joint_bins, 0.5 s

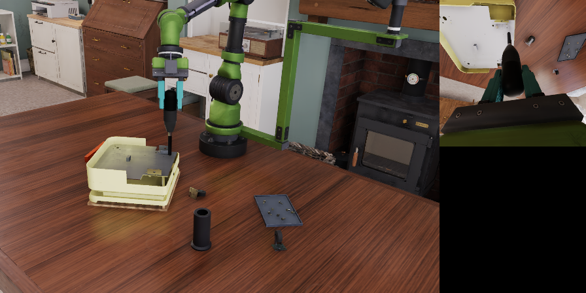R joints 5 -13 5 122 0 68 -76, 311 64 1005, 23 26 -94, -76 65 -1, 37. Camera 1057 870 1362, -70 -59 -40, -66 75 5

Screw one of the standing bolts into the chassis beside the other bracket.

129 128 126 129 128 128 124 73
